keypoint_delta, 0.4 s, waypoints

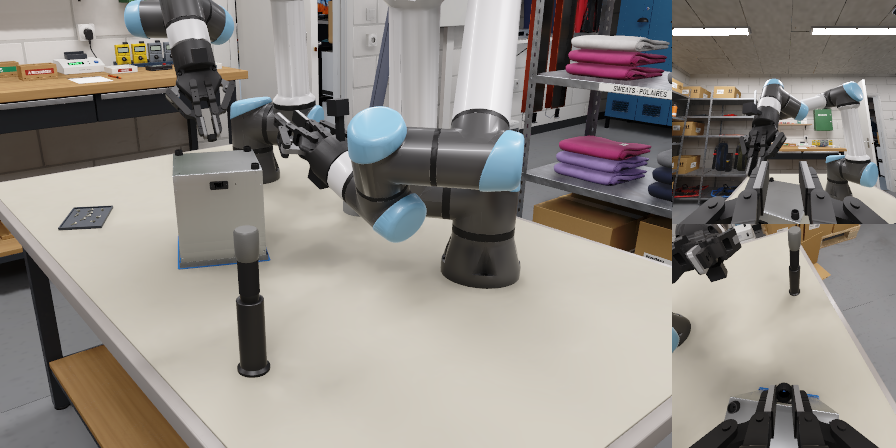R -234 229 1143, 24 87 -44, -93 8 -35, 15. L -72 208 1039, -58 -34 74, 79 0 62, 30. Camera 1275, 0 35 94, 100 0 0

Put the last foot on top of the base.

R472518469443533569468528585 L500500499501500501500500501
